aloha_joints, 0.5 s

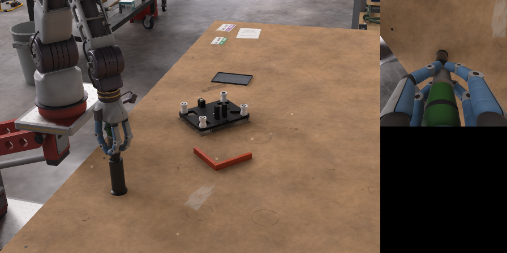R joints 41 20 125 -1 35 -18, 621 -286 146, 0 -1 -100, 92 -38 0, 4, tips 21 -10 144, 18 9 145, -18 3 145, -18 -7 145. Torso joints 375. Base. Camera 1271 -1524 928, -29 84 -46, 95 31 -4
[0.714, 0.348, 2.177, -0.016, 0.612, -0.306, 0.03, 0.021, -0.010, 0.144, 0.018, 0.009, 0.145, -0.018, 0.003, 0.145, -0.018, -0.007, 0.145, 0.375, 0.000, 0.000, 0.000]

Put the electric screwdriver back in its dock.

[0.714, 0.338, 2.189, 0.000, 0.615, -0.318, 0.00, 0.019, 0.011, 0.132, 0.018, -0.023, 0.124, -0.018, -0.028, 0.122, -0.018, 0.026, 0.123, 0.375, 0.000, 0.000, 0.000]
